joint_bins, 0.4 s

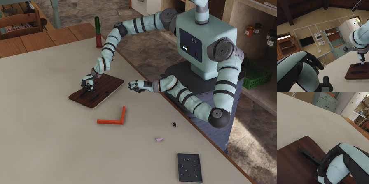R joints 67 54 -72 88 63 -87 145, 613 -266 24, 18 19 -97, 58 -81 -5, 0, tips 15 29 90, 16 44 92, 6 37 57. L joints 49 49 -62 131 2 -62 113, 463 13 155, 43 -56 -71, -78 16 -60, 10, tips 14 -23 90, 15 -55 91, 6 -36 62. Torso joints 206. Base. Camera 999 1049 1003, -39 -71 -59, -88 48 0

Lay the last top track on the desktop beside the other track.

118 130 132 132 109 142 146 1 128 128 128 128 128 128 128 128 128 128 128 128 128 128 128 128 32 128 128 128 128 128 128 128 128 128 128 128 128 128
